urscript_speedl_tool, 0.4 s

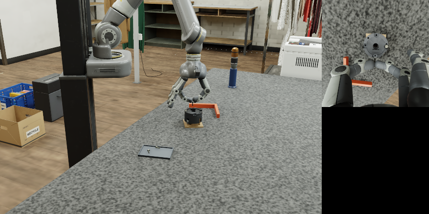R 136 491 1343, 1 99 -12, -100 0 -5, 0, tips 0 -13 159, 30 95 176, 0 9 161, -30 95 176. Base. Camera 1339, 0 36 93, 100 0 0

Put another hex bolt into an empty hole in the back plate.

speedl(in_tool([0.009, 0.001, 0.033, 0.00, 0.00, 0.00]), a=5)
rq_move(255)
set_thumb([0.000, 0.000, 0.000])
set_index([0.000, 0.000, 0.000])
set_middle([0.000, 0.000, 0.000])
set_ring([0.000, 0.000, 0.000])
set_base([0.000, 0.000, 0.000])
